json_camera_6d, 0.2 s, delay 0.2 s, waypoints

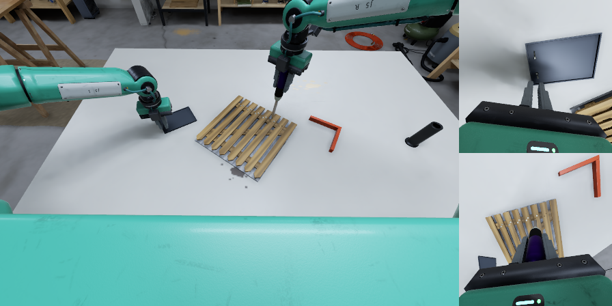R 174 -226 605, 1 52 86, 76 55 -34, 29. L -268 -112 731, 0 52 86, 98 -17 10, 11. Base. Camera 607, 0 -52 -86
{"right": {"position": [0.174, -0.226, 0.605], "rotation": [0.649, -0.654, 0.389, 0.761, 0.553, -0.340], "gripper": 0.029}, "left": {"position": [-0.268, -0.112, 0.731], "rotation": [-0.197, -0.839, 0.508, 0.980, -0.169, 0.103], "gripper": 0.011}, "base": [0.000, 0.000, 0.000]}

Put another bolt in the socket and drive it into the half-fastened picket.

{"right": {"position": [0.174, -0.216, 0.625], "rotation": [0.649, -0.654, 0.389, 0.761, 0.553, -0.340], "gripper": 0.000}, "left": {"position": [-0.268, -0.108, 0.752], "rotation": [-0.284, -0.819, 0.498, 0.959, -0.243, 0.147], "gripper": 0.007}, "base": [0.000, 0.000, 0.001]}
